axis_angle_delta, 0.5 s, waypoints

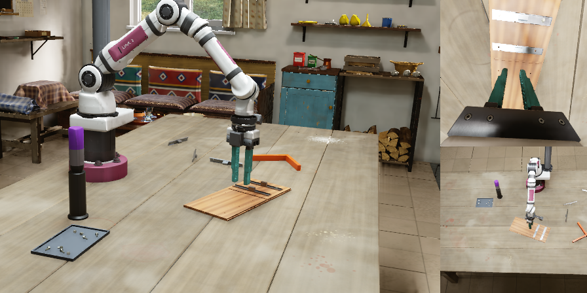R 446 -32 813, 1 0 -100, 94 -34 1, 27. Camera 752 -1339 1242, -26 93 -25, 96 28 4

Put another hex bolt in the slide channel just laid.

position: -9.6 -15.7 1.0; rotation: -0.98 -0.21 -0.01 2.6; gripper: 2.3
